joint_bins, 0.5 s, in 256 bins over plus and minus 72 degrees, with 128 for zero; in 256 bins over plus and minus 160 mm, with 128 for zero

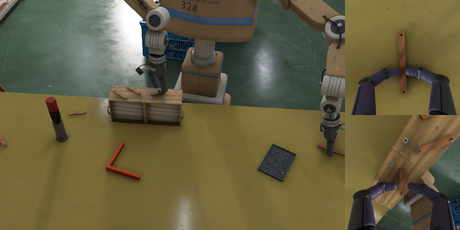R joints 112 6 -123 96 -57 17 -44, 390 -118 898, 0 0 -100, -73 -69 0, 21, tips 0 -19 130, 0 18 131. L joints 81 52 -117 62 -56 -8 -88, 406 586 758, 6 30 -95, 98 -20 0, 8, tips 0 14 128, 0 -11 128. Torso joints 496. Base. Camera 1387 184 1781, -69 -17 -70, -25 97 1

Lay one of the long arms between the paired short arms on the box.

127 128 128 127 128 127 128 42 128 128 128 128 128 128 120 129 143 124 124 123 121 0 128 126 128 128 130 128 131 128 128 128
